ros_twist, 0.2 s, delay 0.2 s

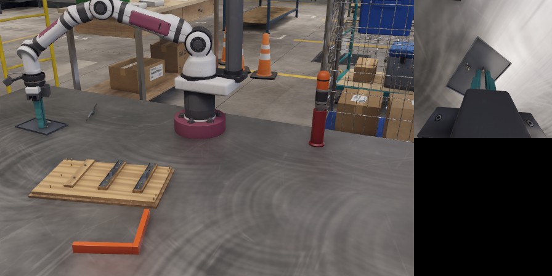R 212 -486 776, 0 0 -100, 88 47 0, 9. Camera 1176 582 1318, -82 -39 -41, -42 91 -1

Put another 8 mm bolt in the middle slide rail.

twist: {linear: {x: 0.000, y: 0.000, z: 0.000}, angular: {x: 0.00, y: 0.00, z: 0.00}}
gripper: {position: 0.003}
